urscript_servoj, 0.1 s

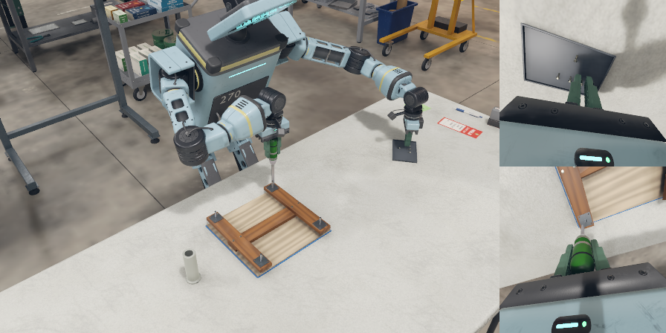R joints 103 27 -79 121 -96 101 -81, 382 -73 181, 0 0 -100, -12 -99 0, 31. L joints 78 59 -60 66 74 -81 -134, 527 531 26, 0 0 -100, -67 74 0, 9. Torso joints 423. Base. Camera 1406 -919 1122, -65 47 -60, 61 79 -4
servoj([1.7909, 0.4686, -1.3705, 2.1050, -1.6842, 1.7576, -1.4100]) # right
rq_move(182) # right
servoj([1.3641, 1.0251, -1.0454, 1.1590, 1.2938, -1.4083, -2.3321]) # left
rq_move(235) # left
set_torso([0.423])
set_base([0.000, 0.000, 0.0000])

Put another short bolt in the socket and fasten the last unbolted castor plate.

servoj([1.7847, 0.4700, -1.3759, 2.1040, -1.6928, 1.7521, -1.4126]) # right
rq_move(255) # right
servoj([1.3592, 1.0175, -1.0469, 1.1435, 1.2914, -1.3978, -2.3486]) # left
rq_move(234) # left
